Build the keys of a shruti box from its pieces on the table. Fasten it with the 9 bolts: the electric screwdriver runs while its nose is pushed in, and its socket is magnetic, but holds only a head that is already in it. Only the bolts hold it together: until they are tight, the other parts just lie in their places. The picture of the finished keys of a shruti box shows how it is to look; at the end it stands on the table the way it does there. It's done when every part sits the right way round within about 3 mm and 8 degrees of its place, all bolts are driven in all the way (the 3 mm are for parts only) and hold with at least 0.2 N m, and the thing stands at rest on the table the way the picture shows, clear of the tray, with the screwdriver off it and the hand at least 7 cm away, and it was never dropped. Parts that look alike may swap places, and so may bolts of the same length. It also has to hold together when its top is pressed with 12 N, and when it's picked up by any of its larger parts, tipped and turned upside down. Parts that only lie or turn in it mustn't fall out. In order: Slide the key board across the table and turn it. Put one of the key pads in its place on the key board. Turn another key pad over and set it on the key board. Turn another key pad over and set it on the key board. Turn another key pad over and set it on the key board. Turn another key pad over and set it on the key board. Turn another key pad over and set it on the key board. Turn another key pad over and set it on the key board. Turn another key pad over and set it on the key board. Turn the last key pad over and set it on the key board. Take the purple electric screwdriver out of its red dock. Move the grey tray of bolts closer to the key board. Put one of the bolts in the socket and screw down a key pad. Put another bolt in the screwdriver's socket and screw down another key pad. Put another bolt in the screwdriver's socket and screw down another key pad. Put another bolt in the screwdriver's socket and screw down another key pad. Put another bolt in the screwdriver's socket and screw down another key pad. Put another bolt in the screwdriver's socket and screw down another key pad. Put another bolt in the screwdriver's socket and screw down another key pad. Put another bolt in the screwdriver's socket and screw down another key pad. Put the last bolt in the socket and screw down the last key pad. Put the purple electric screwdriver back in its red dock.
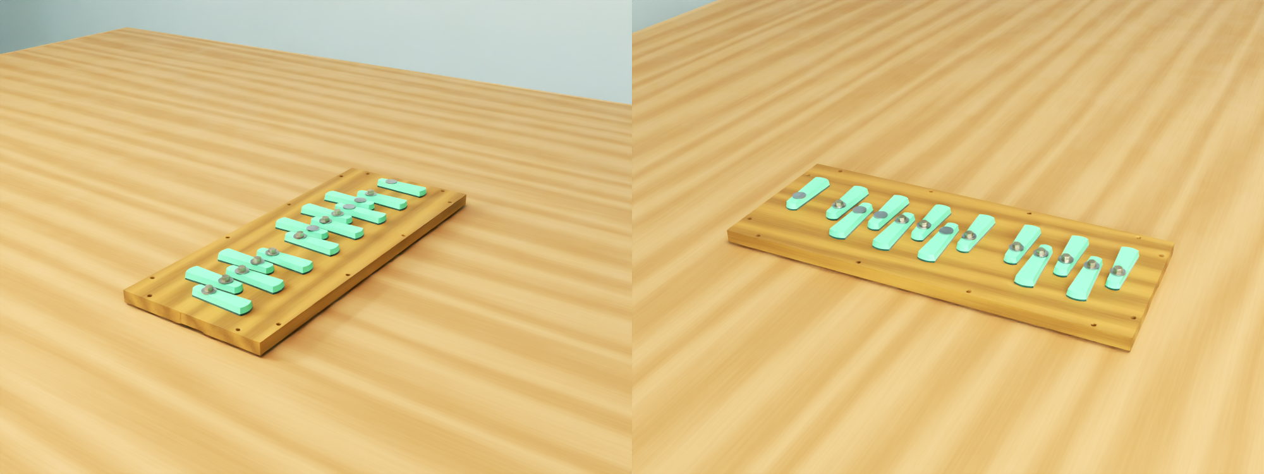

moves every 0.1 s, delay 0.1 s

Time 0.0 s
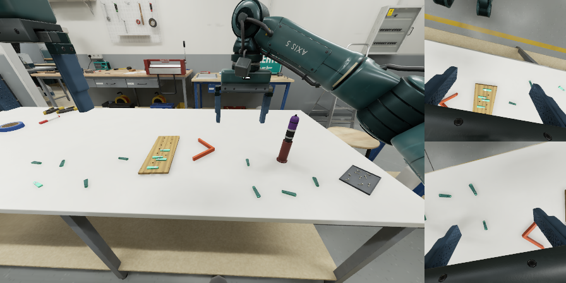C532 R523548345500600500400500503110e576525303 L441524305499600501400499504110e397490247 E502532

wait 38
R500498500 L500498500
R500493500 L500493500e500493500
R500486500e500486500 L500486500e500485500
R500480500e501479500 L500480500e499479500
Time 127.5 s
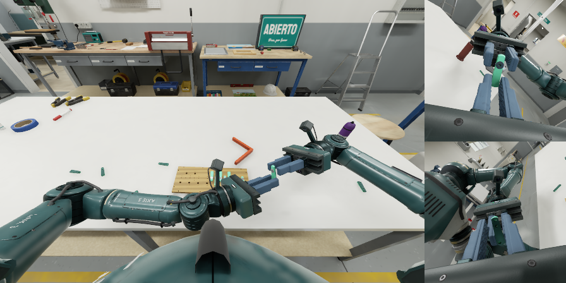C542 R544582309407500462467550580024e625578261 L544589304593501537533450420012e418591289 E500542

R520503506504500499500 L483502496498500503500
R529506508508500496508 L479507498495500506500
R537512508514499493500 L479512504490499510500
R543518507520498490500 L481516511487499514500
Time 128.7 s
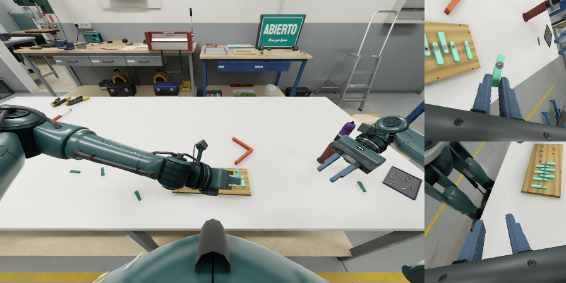C542 R597603318429564471455491589032e631567258 L521609316568568527571447455012e415540305 E500542

R549522508520485485500 L479518515487492519500
R550522508519484484500 L479518515487492519500e526474504
R550522508518484484500 L479517514487492519500e519492504
R551522507517483483500 L479517513488492519500
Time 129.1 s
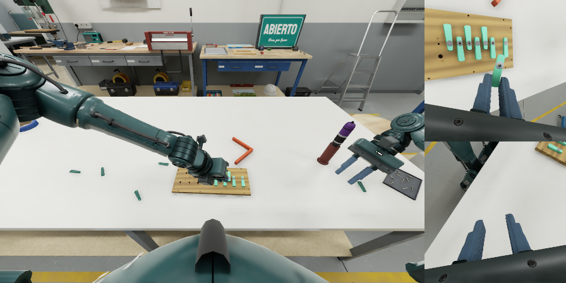C542 R619613321452585480433479571032e632564258 L511617324542589518589463473012e426527307 E500542

R550523507516482482500 L479517513489492520500
R551522508514481482500 L479517512490491520500
R549521508512481482500 L481516510491492517500
R545520508511482483500 L484517508493493514500
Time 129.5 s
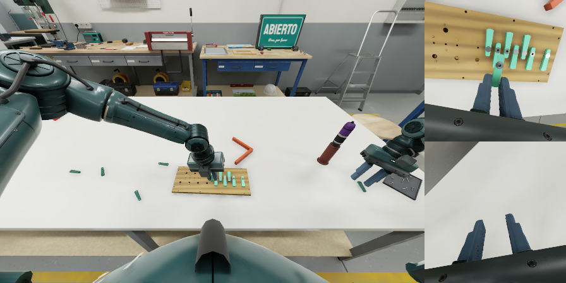C542 R641622324479597490412486545032e632563257 L502624329513599506599488490012e434530309 E500542

R537520506509485485500 L490520506496496510500
R526518505506490489500 L496521503498498505500
R514514503503495494500 L498517502
R504509501501498498500 L499510501
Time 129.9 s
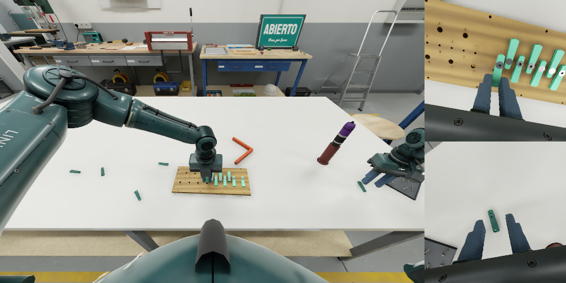C542 R656630326499600499403499526032e632565256 L498633332500600500600500496012e439536311 E500542

R500505500 L500504500
hold
L500500500
hold
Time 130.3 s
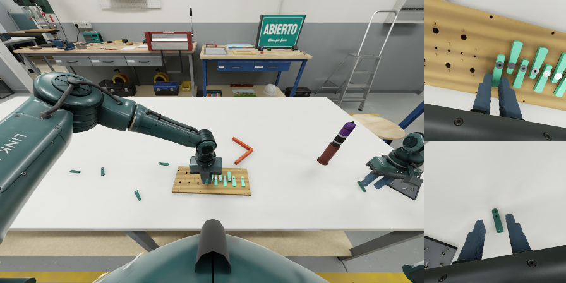C542 R656632326500600500403500525032e632565256 L498634332501600501600499496012e439537311 E500542

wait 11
R500503500 L500501499
R500507500 L500503499
R500512501 L500505499500501500500
R500515501500499500500 L500505499
